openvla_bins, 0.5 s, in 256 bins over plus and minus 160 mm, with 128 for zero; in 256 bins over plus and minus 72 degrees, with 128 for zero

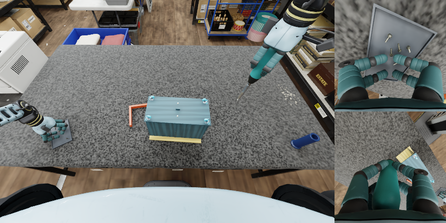R 285 -134 410, 0 50 86, -71 61 -35, 6, tips 22 -11 128, 19 11 129, -19 4 126, -19 -8 127. L -570 122 718, 16 57 81, 65 -68 35, 9, tips 19 12 110, 19 -12 109, -19 -12 109, -19 12 109. Base. Head 0 58. Camera 1438, 0 -53 -85

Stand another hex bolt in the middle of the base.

128 128 128 128 128 128 0 128 128 128 128 128 128 128 128 128 128 128 128 130 129 128 128 128 128 19 128 128 128 128 128 128 128 128 128 128 128 128 128 128 128 128 128
